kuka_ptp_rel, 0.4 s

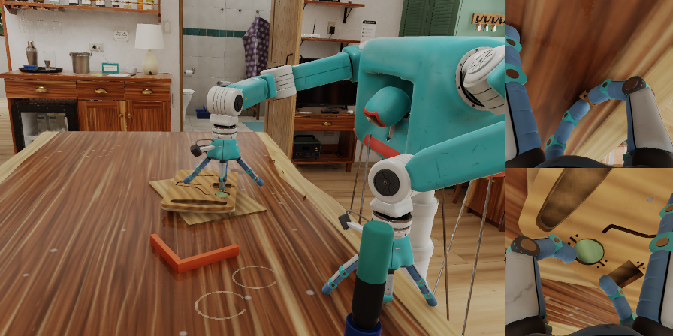R joints 79 11 -69 57 -105 86 -24, 520 -1 814, 0 0 -100, -11 -99 0, 37, tips 0 -25 111, 93 0 112, 0 25 111, -96 0 109. L joints 41 93 -74 131 -112 58 -49, 277 406 764, 0 0 -100, -24 -97 0, 5, tips 0 9 111, 86 0 116, 0 -9 111, -87 0 116. Torso joints 400. Base. Camera 577 951 1166, -13 -94 -30, -99 12 5

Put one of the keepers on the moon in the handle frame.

R: PTP_REL {A1 -4.27, A2 13.70, A3 0.66, A4 22.19, A5 0.40, A6 2.95, A7 10.57}
R: GRIP(31.5)
R: SET_thumb({thumb_x 0.0, thumb_y 1.4, thumb_z 0.0})
R: SET_index({index_x -4.4, index_y 0.0, index_z 3.2})
R: SET_middle({middle_x 0.0, middle_y -1.1, middle_z -1.0})
R: SET_ring({ring_x 3.4, ring_y 0.0, ring_z 3.0})
L: PTP_REL {A1 6.86, A2 -2.42, A3 4.56, A4 3.08, A5 6.71, A6 8.98, A7 4.15}
L: GRIP(0.0)
L: SET_index({index_x 1.4, index_y 0.0, index_z -1.5})
L: SET_middle({middle_x 0.0, middle_y -0.9, middle_z 1.1})
L: SET_ring({ring_x 0.0, ring_y 0.0, ring_z -0.7})
